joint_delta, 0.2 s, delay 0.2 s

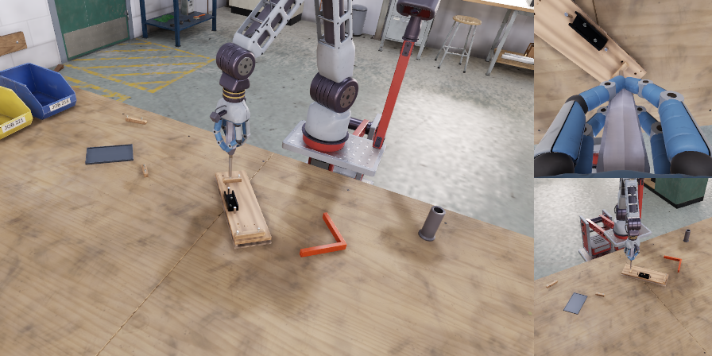R joints 24 13 120 -2 47 74, 707 -182 161, -1 -2 -100, -12 -99 2, 0, tips 21 -3 144, 18 7 145, -18 3 145, -18 -7 145. Torso joints 315. Base. Camera 1562 265 764, -75 -28 -59, -42 91 9

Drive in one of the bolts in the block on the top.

R500498503502503679500t497523485i500465476m500467474r500534476 B500500500
